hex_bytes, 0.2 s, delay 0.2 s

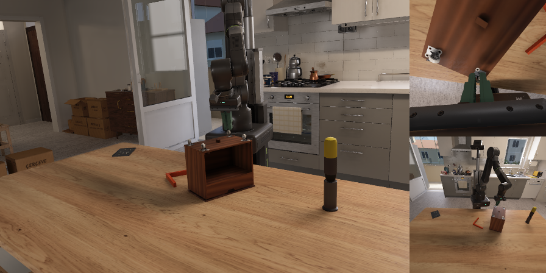R 72 276 1313, 8 98 18, -92 0 40, 6. Base. Camera 503, -2 23 97, 100 7 0

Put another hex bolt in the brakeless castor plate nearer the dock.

8147F9837800800800FFF800800800
